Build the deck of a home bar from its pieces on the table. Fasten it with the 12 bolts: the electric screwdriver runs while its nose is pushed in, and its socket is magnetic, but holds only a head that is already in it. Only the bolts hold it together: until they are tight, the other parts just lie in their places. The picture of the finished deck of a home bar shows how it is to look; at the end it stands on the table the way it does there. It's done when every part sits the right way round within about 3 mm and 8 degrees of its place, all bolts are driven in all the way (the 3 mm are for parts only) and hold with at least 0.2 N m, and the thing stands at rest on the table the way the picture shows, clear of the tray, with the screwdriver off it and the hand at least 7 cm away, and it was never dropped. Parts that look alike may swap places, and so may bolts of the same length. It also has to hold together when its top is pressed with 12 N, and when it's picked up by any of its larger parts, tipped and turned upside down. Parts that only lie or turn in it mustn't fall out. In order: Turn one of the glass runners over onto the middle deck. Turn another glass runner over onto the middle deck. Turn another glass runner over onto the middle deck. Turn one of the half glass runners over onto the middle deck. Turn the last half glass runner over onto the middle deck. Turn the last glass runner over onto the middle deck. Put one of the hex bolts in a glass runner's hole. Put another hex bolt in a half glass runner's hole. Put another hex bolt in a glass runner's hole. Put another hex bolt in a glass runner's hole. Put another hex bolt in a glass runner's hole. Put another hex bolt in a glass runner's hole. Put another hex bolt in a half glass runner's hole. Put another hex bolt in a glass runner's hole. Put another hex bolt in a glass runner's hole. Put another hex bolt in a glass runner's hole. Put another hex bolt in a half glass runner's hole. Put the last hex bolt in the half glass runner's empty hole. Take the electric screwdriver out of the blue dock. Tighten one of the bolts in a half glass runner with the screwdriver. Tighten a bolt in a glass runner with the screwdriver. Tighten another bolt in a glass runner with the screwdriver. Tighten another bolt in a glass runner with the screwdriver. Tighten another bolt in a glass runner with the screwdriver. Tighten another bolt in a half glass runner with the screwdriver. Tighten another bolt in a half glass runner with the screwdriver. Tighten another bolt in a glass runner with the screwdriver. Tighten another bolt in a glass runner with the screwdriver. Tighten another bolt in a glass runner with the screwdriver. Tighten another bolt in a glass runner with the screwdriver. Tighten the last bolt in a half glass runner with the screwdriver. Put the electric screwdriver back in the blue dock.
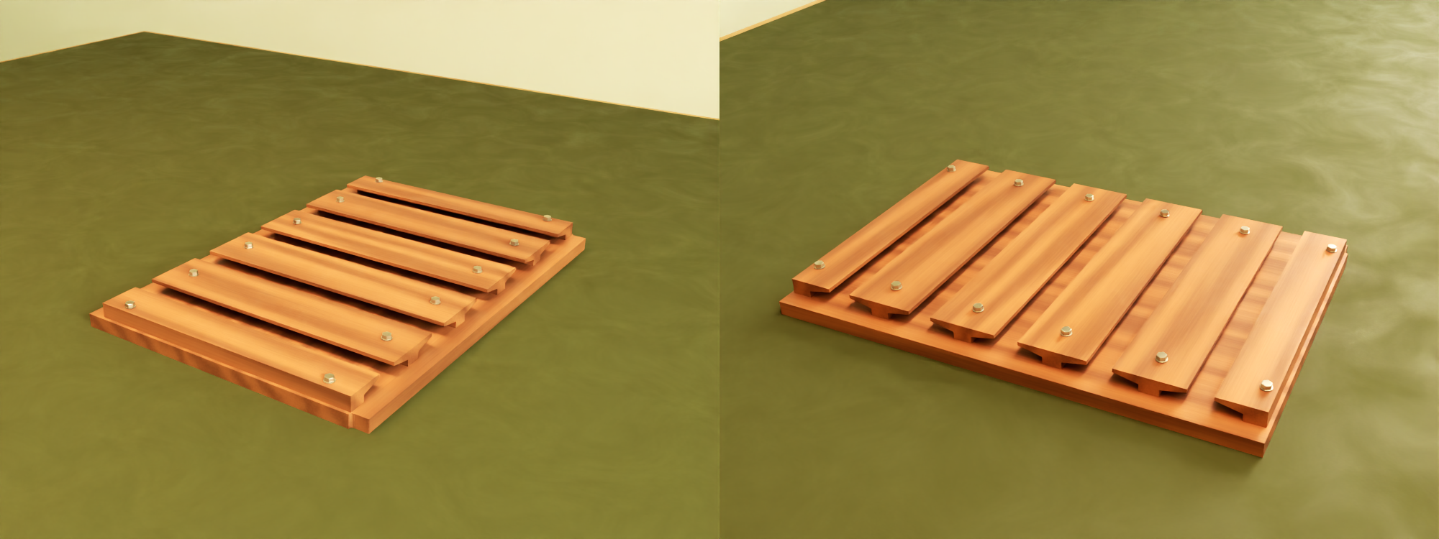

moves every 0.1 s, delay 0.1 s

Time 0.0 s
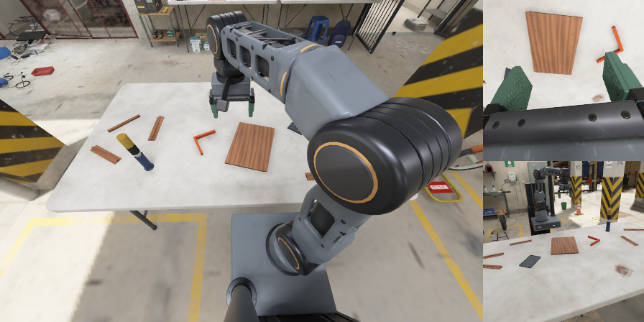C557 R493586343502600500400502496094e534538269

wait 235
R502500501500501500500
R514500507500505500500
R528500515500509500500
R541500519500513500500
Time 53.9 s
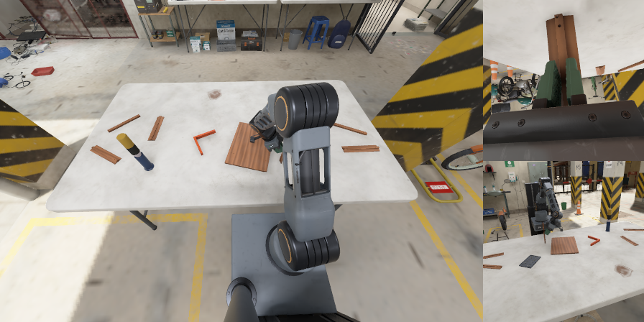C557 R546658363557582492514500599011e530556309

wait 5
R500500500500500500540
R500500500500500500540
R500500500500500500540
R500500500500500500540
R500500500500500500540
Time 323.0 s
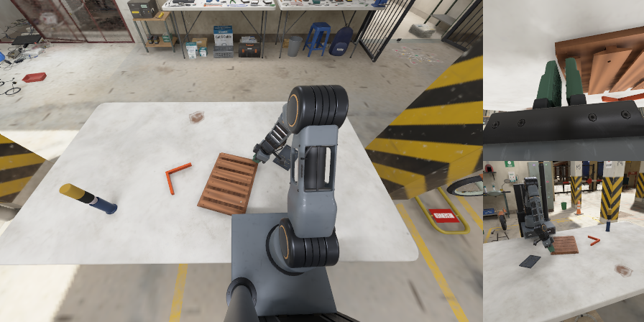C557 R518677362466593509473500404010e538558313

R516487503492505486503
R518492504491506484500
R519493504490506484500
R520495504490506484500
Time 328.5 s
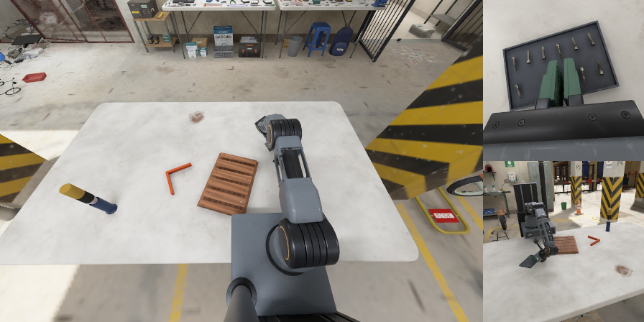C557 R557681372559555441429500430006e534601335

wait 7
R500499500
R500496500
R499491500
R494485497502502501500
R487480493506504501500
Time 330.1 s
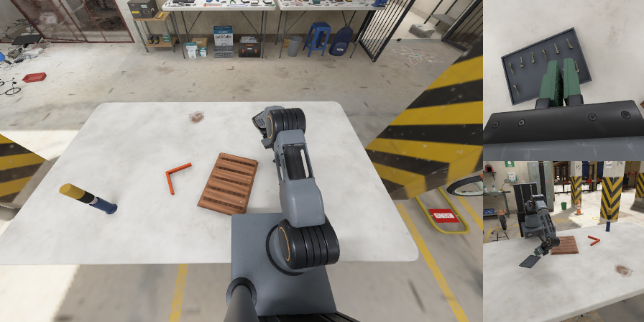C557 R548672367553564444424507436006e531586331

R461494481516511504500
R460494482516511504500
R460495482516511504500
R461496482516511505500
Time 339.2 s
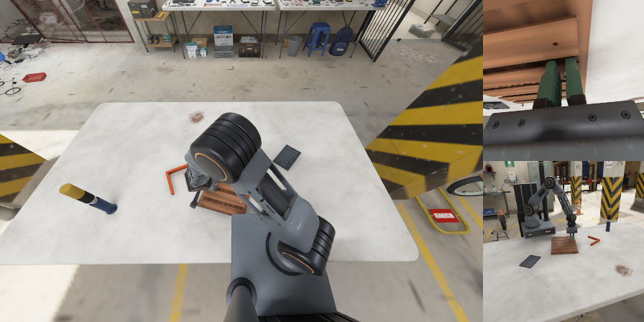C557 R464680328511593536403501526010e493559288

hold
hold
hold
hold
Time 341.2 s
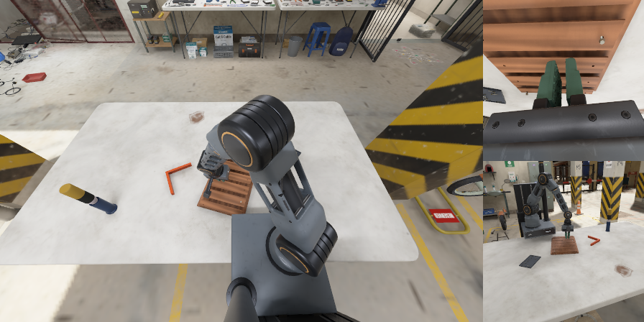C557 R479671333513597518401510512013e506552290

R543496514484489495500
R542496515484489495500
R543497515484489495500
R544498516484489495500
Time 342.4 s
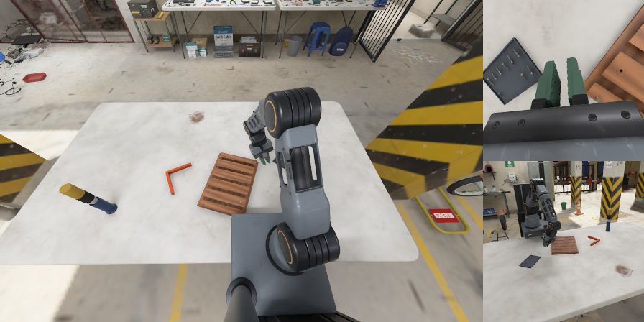C557 R531668353536586463412519456013e526562314

R542503519485489495500
R541504518485489495500
R542505518485488495500
R542507518485488494500
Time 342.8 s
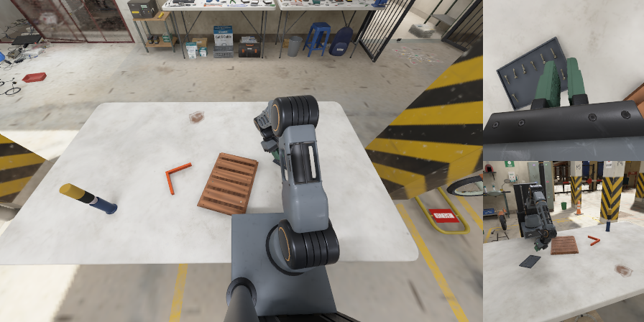C557 R549670361547573451421511440013e532572324

R541509518485489494500
R537511517486490495500
R530512514489492496500
R520513509493494497500
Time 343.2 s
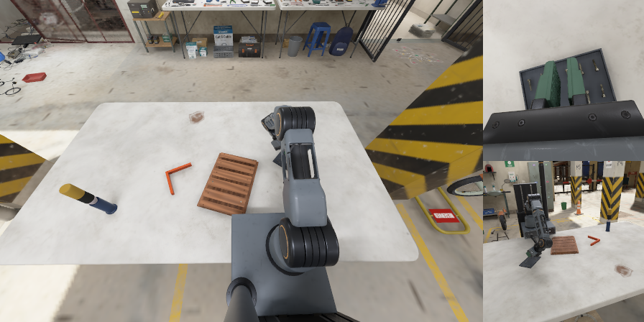C557 R565673368559559445430502428013e537586331

R510514506497496498500
R504510503499498499500
hold
R500501500
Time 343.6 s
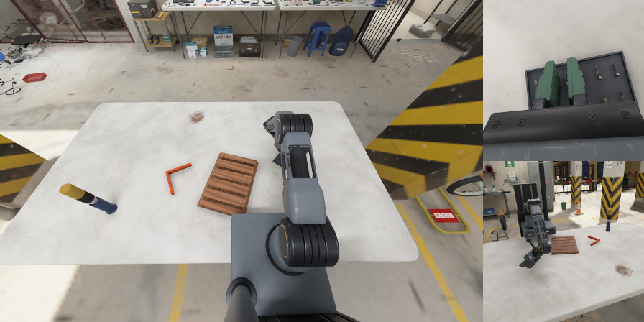C557 R569678370563555444434500425013e539594334

hold
hold
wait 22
R500501500
R500504500
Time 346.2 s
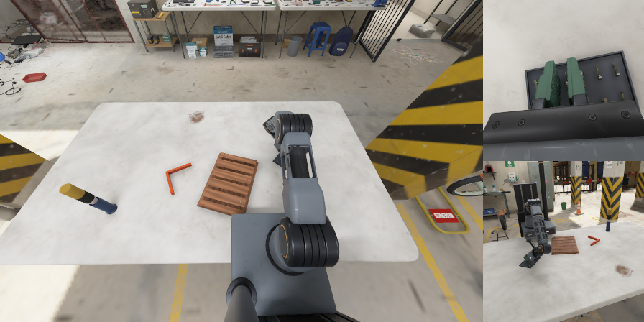C557 R569678370563555445434500425013e539594334

R500506501
R500506501
R500504500
R500503500
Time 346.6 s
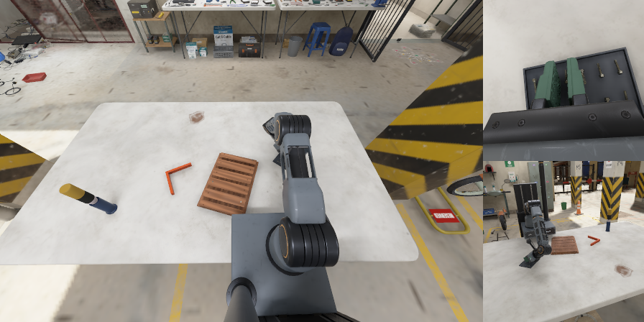C557 R569680370563555445434500425013e539596335

R500503500
hold
hold
R500500500500500500487
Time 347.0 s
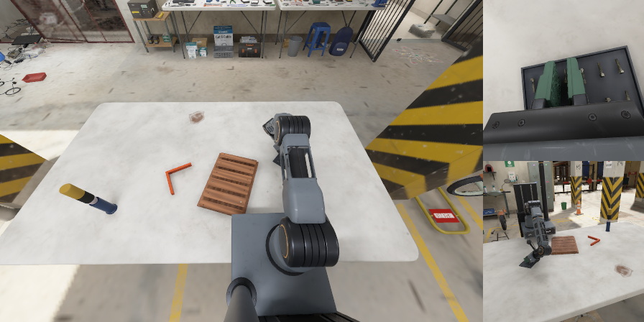C557 R569681370563555445434500425013e539597335

hold
hold
hold
hold
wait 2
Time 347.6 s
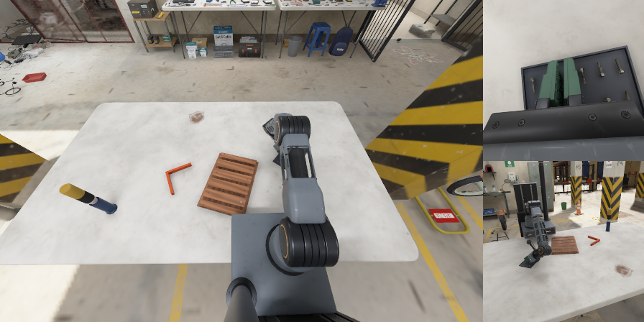C557 R569681370563555445434500425006e539597335

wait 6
R500498500
R500494500
R498489499501500501500
R495482497502499504500
R489478495504498508500
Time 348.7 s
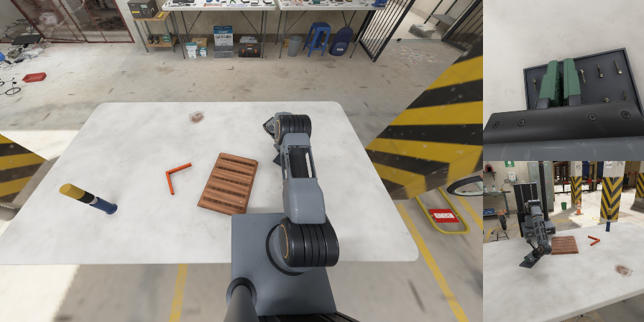C557 R569679370562555445434500425006e539595334

R481480492507496512500
R476485490509495515500
R474489489509494517500
R474492489509494517500
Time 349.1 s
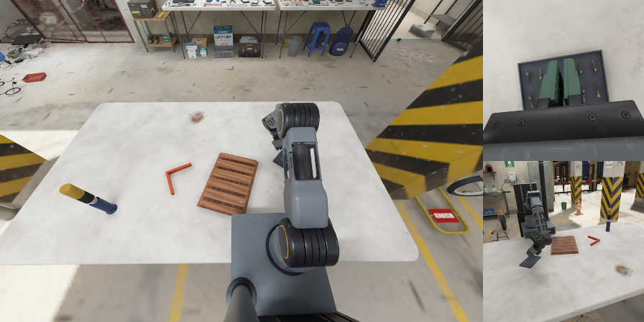C557 R562671367556569454438497421006e537579328

R474494489509495517500
R474495489510495517500
R473496489510495518500
R473497490509494517500
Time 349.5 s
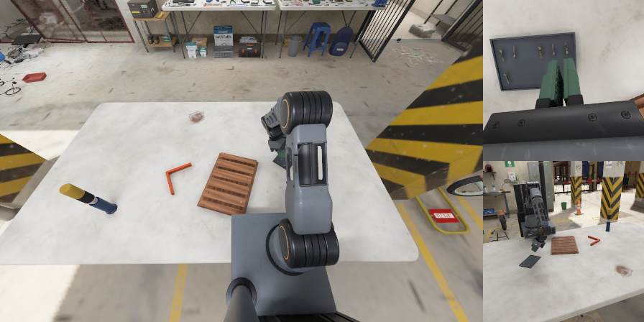C557 R551669362540586468446494416006e536565319

R473499490509494517500
R473500490509495517500
R473500489510495517500
R473500490510494517500
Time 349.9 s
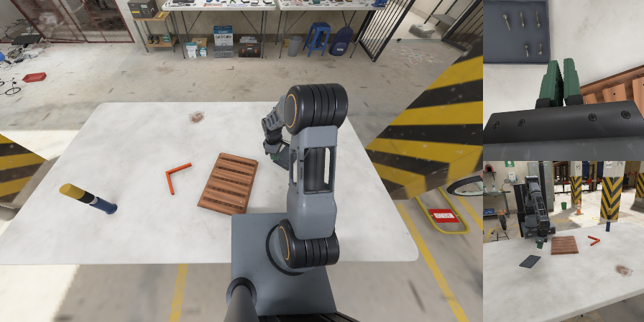C557 R540668357519597483455493411006e536556310

R472501489509494518500
R472502489509494518500
R472503490509494518500
R472504490509494517500
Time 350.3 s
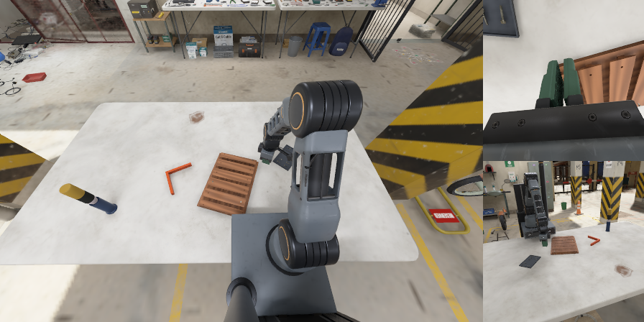C557 R528669353495600497464495407006e536551304

R473507491509495516500
R476510493508495515500
R482513495506496512500
R488516497505497508500
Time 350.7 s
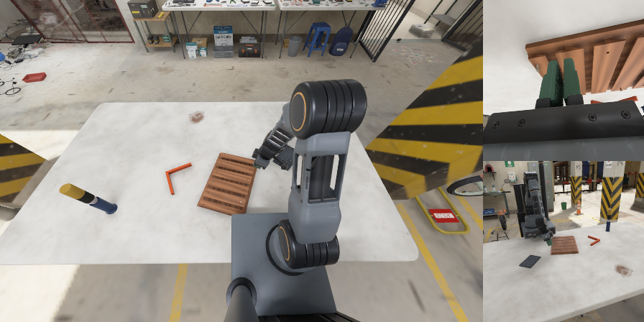C557 R517671349472596508472500404006e536550303

R494515499503499504500
R498511500
R500505500
R500502500
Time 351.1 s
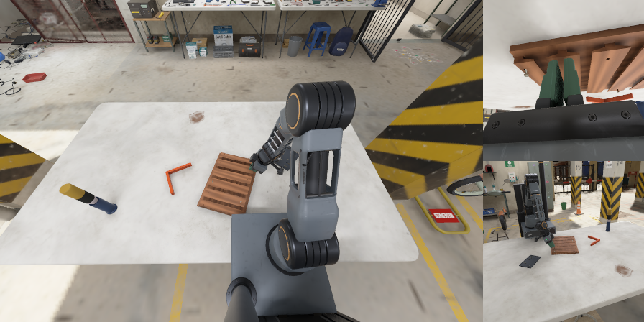C557 R514677348465593511474502403006e535554307

hold
hold
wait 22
R500501500
hold
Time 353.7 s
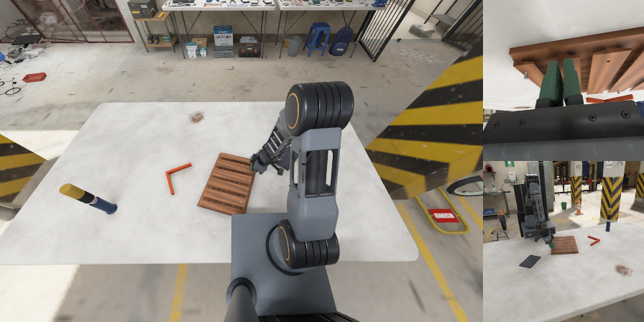C557 R513678348465593511474502403006e535554308

R500502500
R500502500
R500502500
R500502500
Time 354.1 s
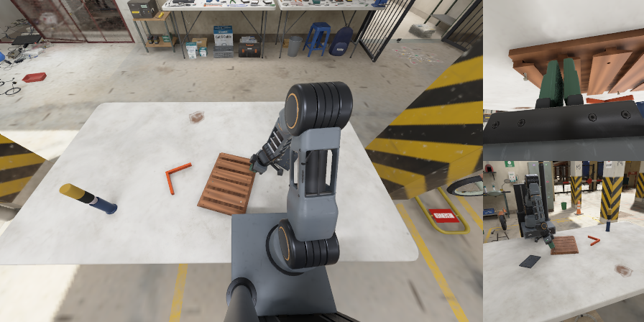C557 R513678348465593511474502403006e535555308

R501502500
R501503500
R501503500
R500503500500500500514
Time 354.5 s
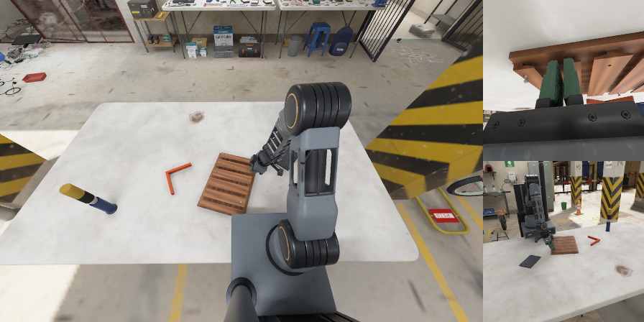C557 R514679348465593511474502403006e535555309

R500501500500500500504
hold
hold
hold
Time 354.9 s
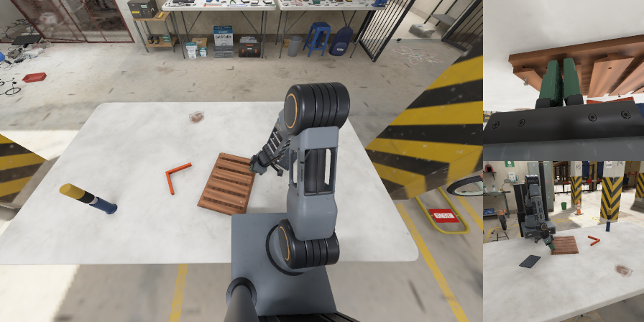C557 R514680348465593511474502403008e535556310

hold
hold
hold
hold
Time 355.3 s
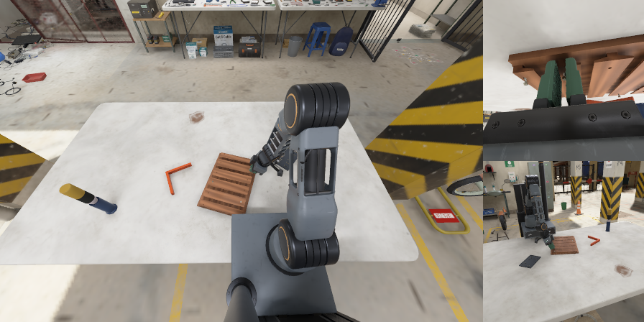C557 R514680348465593511474502403010e535556310

hold
hold
hold
hold
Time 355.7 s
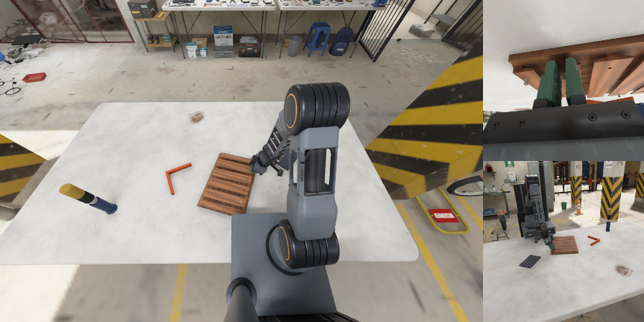C557 R514680348465593511474502403010e535556310

hold
hold
hold
hold
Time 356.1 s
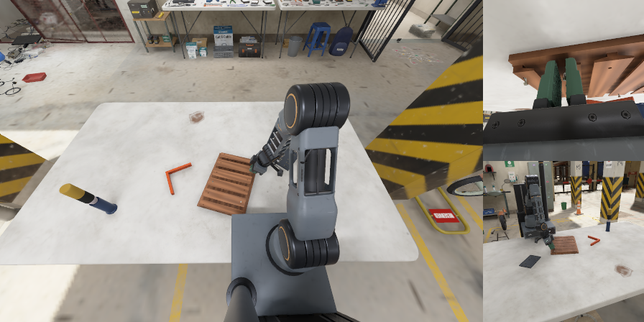C557 R514680348465593511474502403010e535556310

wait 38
R500498500
R500494500
R502488501499500499500
R506482503498501497500
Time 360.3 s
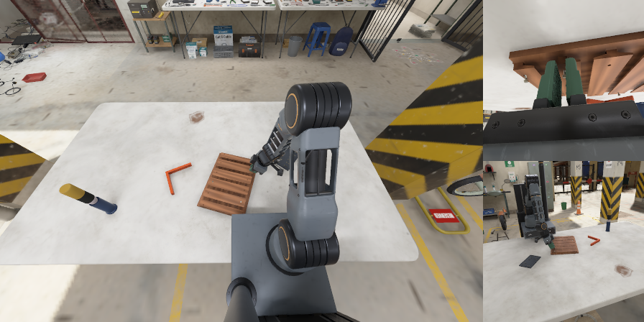C557 R514678348465593511474502403010e535555309

R512481505496502493500
R518485507493504490503
R523490509492505487500
R527492511491506484500
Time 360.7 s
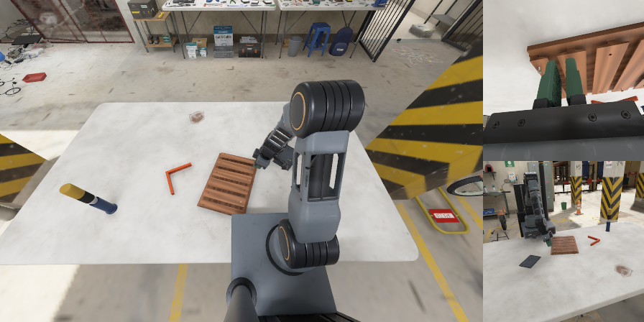C557 R520672350476597505471498404010e536551304

R529493512491506483500
R530495512490506483500
R530497512490506483500
R530498511490506483500
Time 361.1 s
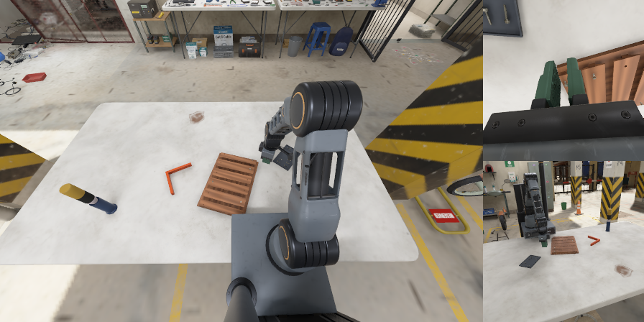C557 R530669355496600495463494407013e537552305

R529498512490506483500
R528499513490506483500
R527501513490505483500
R527502513490505483500
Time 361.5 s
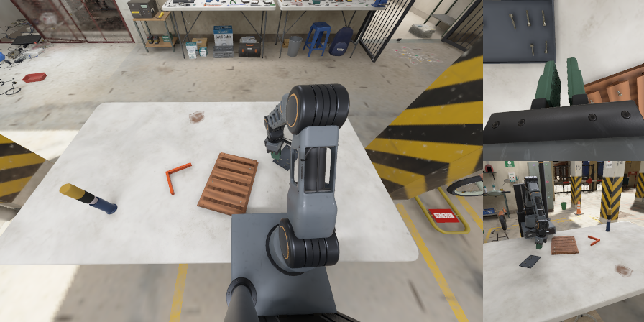C557 R544668361522595479452492413013e537558312

R528503513490506483500
R528504513491506483500
R528504512491506483500
R528505512490505484500
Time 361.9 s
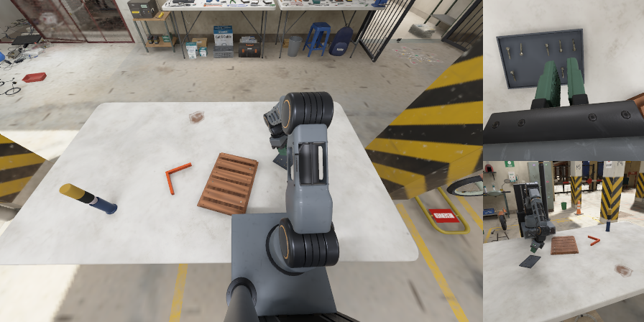C557 R554669366540585466444493417013e537568321

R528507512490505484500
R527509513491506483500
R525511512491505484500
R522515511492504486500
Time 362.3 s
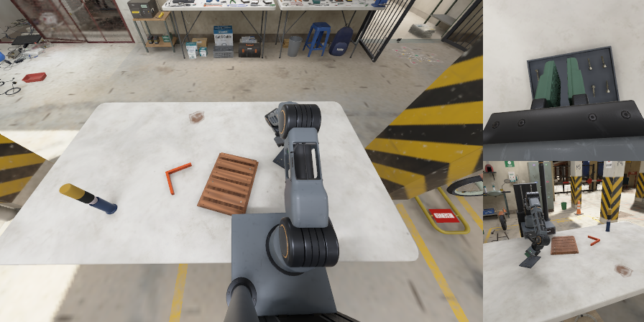C557 R567671372556566450435497424013e540583330

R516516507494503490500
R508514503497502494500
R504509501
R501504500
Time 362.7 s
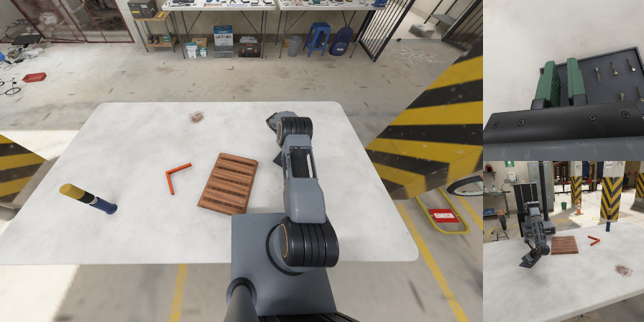C557 R572677375562554443432500427013e541598335

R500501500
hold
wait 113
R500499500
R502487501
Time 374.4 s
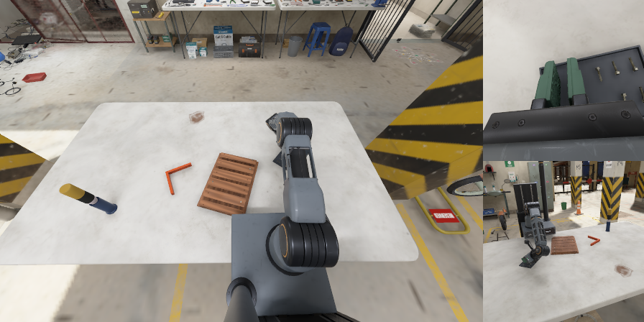C557 R573678375562555443432500427013e541599335

R504473502501500501500
R510461504505501505500
R515456507509502508500
R520455509511503510500
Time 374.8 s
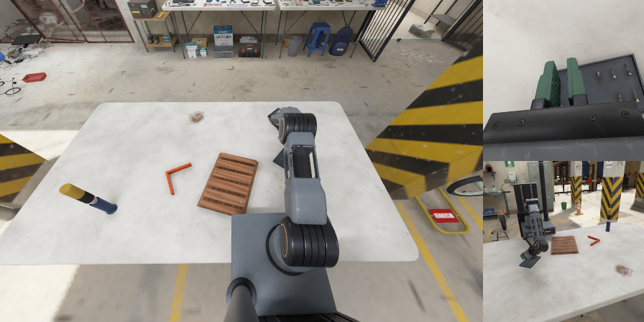C557 R575668375560558445432500427013e543591333

R522456510512504512500
R524457511513504513500
R526457513514504513500
R526458514514503513500
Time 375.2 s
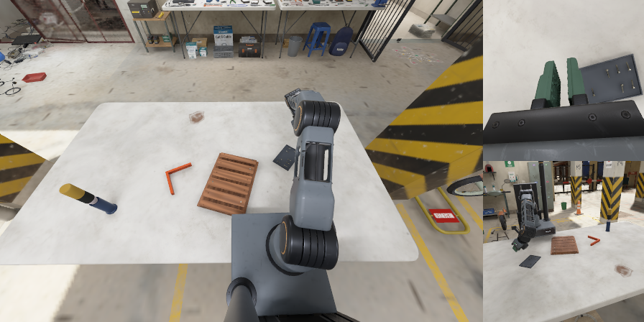C557 R583650379546576453428501431013e550577326

R526461514514503513500
R523466512512503511500
R518473510510503508500
R510485506505502505500
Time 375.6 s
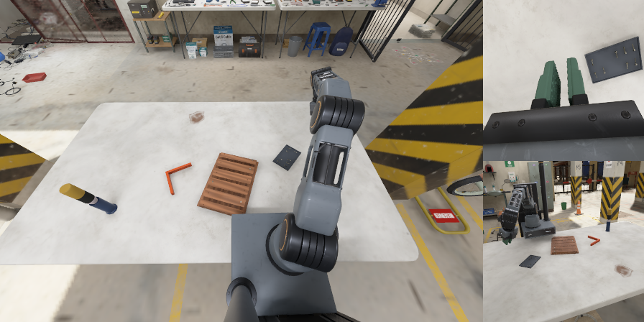C557 R594634385529590468425500434013e558571321

R504495502502500502500
hold
R499500500
hold
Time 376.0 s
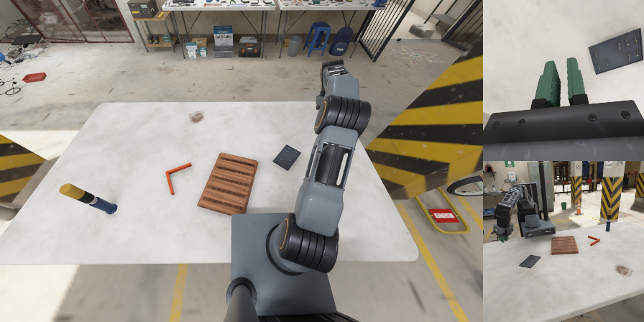C557 R596630386524593472424500435013e560571320

hold
hold
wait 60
R496498499498500498500
R490494498496499496500
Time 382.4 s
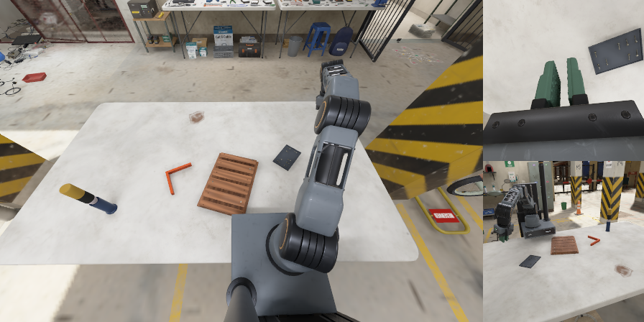C557 R596630386524593472424500435013e560571320

R481503496493497493500
R475520494490496490500
R471534493488495489500
R470539494488495489500
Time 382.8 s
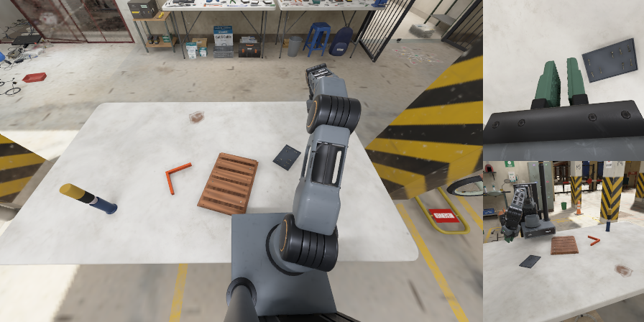C557 R588634385536585463427501432013e555571322

R472540494489495489500
R475541494490496489500
R476541494490496490500
R476542494491496491500
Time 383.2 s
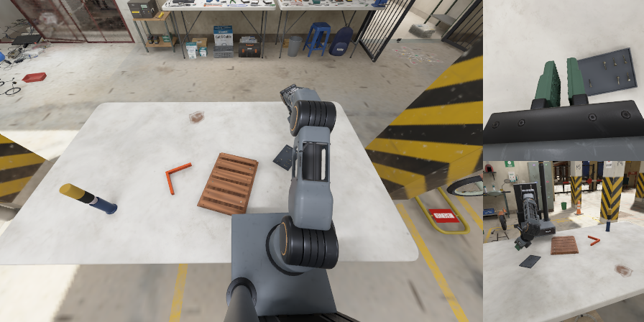C557 R577651382552572453432502427013e546578327

R477542495491496491500
R477543496492496492500
R481538497494497494500
R487531498496498496500
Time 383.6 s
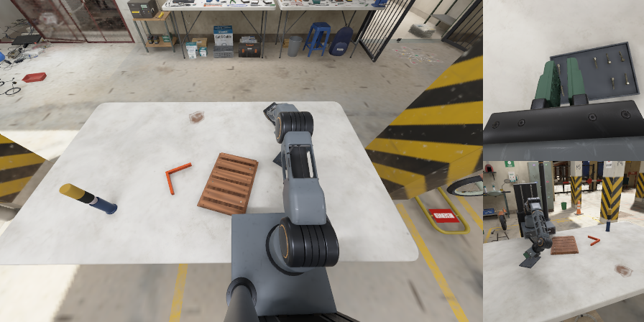C557 R567668380563559449436501423013e539592333

R494523499497499497500
R498518500
R500511500
R500505500
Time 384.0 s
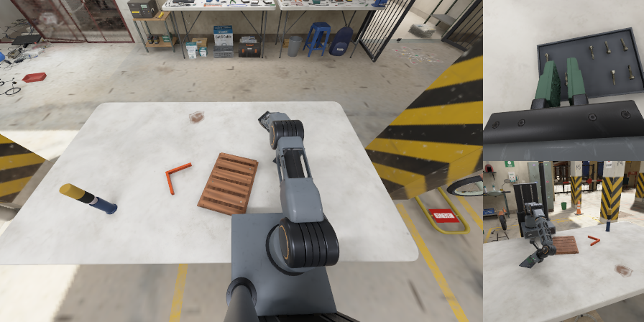C557 R564678380565554447437500422013e536603336

hold
hold
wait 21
R500502501
R500504501500499500500
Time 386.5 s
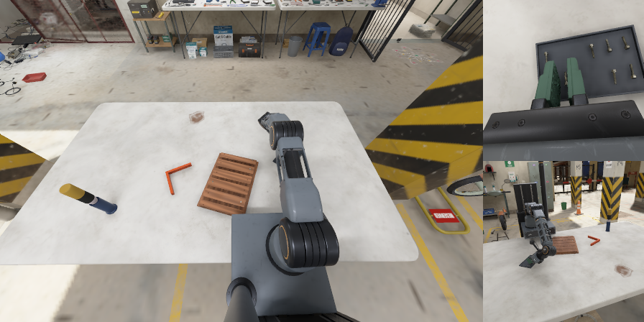C557 R564678380565555448437500422013e536603336

R500505501
R500505500
R500504500
R500503500
